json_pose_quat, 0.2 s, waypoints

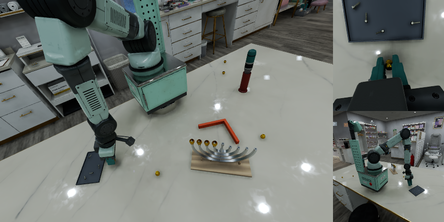R 202 -358 787, -9 -24 -97, -94 34 0, 17. Camera 637 -253 1330, -67 29 -68, 51 84 -15
{"arm": {"position": [0.202, -0.358, 0.787], "rotation": [0.106, 0.568, -0.813, 0.071], "gripper": 0.017}}

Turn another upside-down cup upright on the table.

{"arm": {"position": [0.201, -0.363, 0.785], "rotation": [-0.010, 0.573, -0.819, -0.012], "gripper": 0.014}}
